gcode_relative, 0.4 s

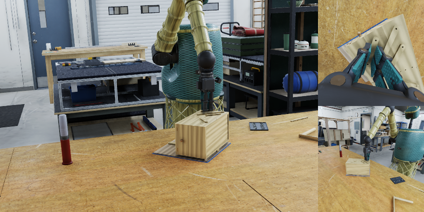R 734 -71 186, -1 0 -100, 99 15 -1, 12. Base. Camera 2546 -441 626, -97 7 -22, 8 100 -5

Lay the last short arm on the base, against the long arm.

G91 G1 X0.4 Y0.0 Z-6.2 A0.0 B0.0 C0.0 S0.4
